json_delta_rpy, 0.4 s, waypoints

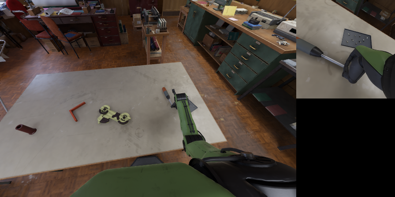R 543 -258 773, 11 44 -89, 20 -89 -41, 0, tips 18 40 106, 19 53 107, 6 45 65, -10 43 57. Base. Head -5 54. Camera 123 -7 1510, 59 -5 -81, -9 -100 0

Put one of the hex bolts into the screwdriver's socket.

{"arm": {"position": {"x": 0.6, "y": 0.8, "z": 33.3}, "rotation": {"roll": -0.6, "pitch": -0.5, "yaw": 0.5}, "grip": 0.06, "thumb": {"thumb_x": 0.1, "thumb_y": -8.6, "thumb_z": 0.0}, "index": {"index_x": -1.2, "index_y": 8.6, "index_z": 0.0}, "middle": {"middle_x": 0.0, "middle_y": -2.0, "middle_z": 4.0}, "ring": {"ring_x": 0.0, "ring_y": -1.0, "ring_z": 5.0}}}
